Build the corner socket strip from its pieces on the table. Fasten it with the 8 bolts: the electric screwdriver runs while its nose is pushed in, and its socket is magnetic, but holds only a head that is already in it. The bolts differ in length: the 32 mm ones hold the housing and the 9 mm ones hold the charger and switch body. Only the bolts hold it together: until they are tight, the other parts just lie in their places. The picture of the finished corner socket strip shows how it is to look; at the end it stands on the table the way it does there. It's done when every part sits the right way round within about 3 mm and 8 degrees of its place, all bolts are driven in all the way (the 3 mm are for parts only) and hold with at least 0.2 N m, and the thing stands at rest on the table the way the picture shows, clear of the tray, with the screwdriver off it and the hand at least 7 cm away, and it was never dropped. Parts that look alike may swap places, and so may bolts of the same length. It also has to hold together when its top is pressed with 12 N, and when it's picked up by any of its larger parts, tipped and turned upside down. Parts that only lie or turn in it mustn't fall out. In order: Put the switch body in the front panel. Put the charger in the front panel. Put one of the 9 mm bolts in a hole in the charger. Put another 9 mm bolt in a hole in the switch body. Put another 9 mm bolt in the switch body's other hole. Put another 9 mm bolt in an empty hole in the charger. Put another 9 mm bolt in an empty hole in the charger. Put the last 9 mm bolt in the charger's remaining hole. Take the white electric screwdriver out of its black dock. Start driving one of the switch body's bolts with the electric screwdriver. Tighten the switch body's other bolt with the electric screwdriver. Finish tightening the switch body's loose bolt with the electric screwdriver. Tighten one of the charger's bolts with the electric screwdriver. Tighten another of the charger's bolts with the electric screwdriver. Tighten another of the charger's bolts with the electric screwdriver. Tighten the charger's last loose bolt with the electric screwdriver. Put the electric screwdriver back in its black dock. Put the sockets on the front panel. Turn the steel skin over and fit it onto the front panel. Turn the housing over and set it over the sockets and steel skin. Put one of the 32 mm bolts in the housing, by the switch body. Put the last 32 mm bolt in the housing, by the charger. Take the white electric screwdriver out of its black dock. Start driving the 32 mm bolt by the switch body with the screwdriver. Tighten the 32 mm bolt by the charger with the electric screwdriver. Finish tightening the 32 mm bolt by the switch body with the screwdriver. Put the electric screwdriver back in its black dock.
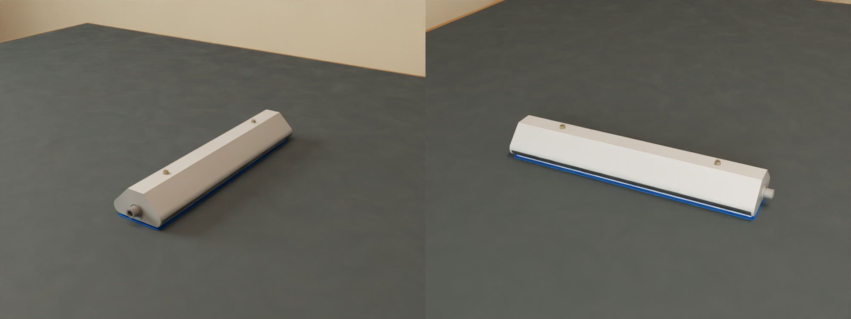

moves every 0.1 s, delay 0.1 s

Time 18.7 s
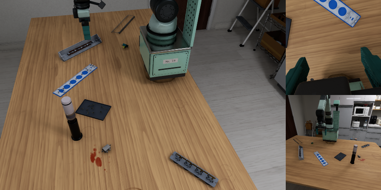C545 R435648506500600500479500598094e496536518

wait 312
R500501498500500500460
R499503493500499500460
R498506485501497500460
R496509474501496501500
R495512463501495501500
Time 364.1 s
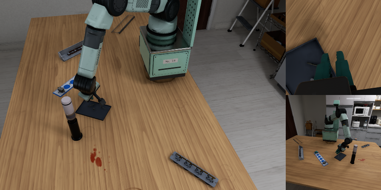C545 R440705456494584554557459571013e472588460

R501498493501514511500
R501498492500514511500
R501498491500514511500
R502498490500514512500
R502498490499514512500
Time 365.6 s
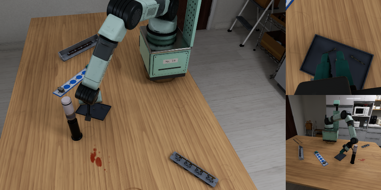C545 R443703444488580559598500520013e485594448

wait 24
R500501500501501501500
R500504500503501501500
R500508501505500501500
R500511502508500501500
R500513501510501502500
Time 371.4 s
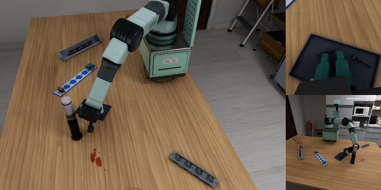C545 R443713445487566574598500518013e487614443

R499502500500501501500
hold
hold
R500500500500500500487
hold
hold
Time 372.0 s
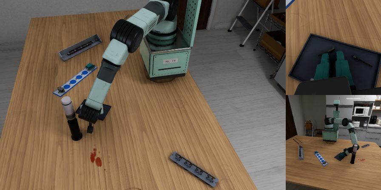C545 R443714446487565574599501516013e487615443

hold
hold
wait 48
R500495501
R500486501
R500476502500499499500
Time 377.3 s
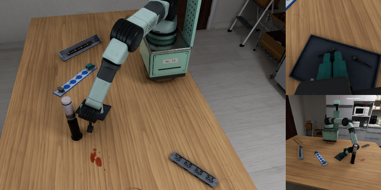C545 R443712446487565574599501517006e487614443

R498467505501497497500e499469506
R497468513503494494500
R495475524504492490500
R495484530505489487500
R494488531505488486500
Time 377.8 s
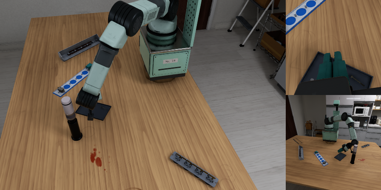C545 R441698453487564576596489526006e486599446

R494489529505488486500
R493489529504489487500
R494490529504489487500
R495491528504488486500
R496492526504488486500
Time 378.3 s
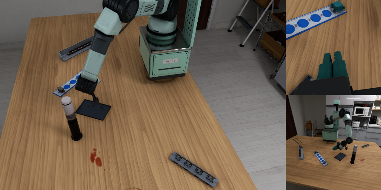C545 R438692469486562577581463545006e482589452

R496492525504488487500e491486513
R496493525504488487500
R496494524504488487500
R496494523504488486500
R497495522503488486500
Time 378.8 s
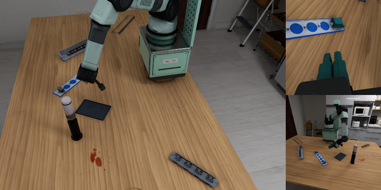C545 R436689483483560578557442557006e478582459

R498496522503488487500
R499497522503488487500
R499497521503488486500
R499497520503488486500
R499498519502488487500
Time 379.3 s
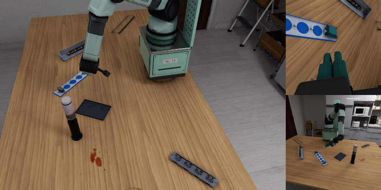C545 R435687495481561577526427563006e475577465

R499498518502487487500
R499498516503487487500
R499498514503487487500
R499498514502487487500
R500498513502487487500
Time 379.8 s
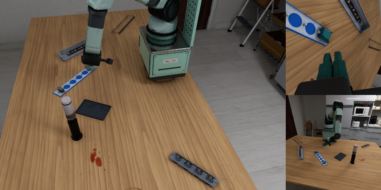C545 R435686503478562575492422562006e472572471

R500499513502487487500
R500499512502487487500
R499499511502487488500
R499499510502486488500e495493513
R499500510502487488500
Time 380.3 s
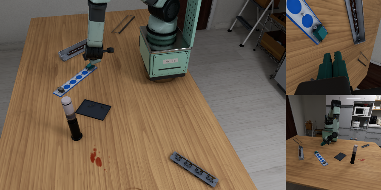C545 R435685510475566571459426554006e471569476

R499500510502486487500
R499500509501486488500
R499500508501486489500
R498500507502486489500
R498501507502485488500
